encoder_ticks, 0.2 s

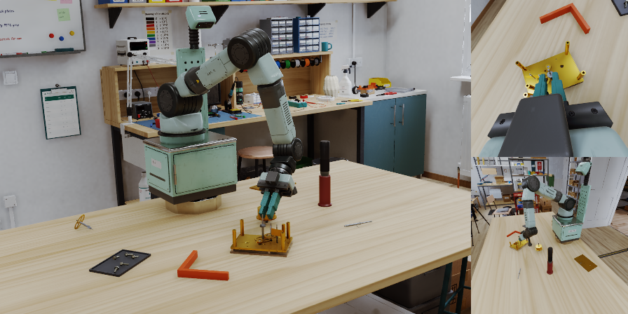R joints -10 58 18 117 85 -62 -10, 444 -2 91, 38 -65 -66, -87 -50 0, 13. Camera 1736 -913 624, -82 52 -23, 54 84 -4
1931,2703,2251,3385,3012,1338,1940,13

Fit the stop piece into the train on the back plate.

1930,2657,2273,3426,2971,1376,1941,18
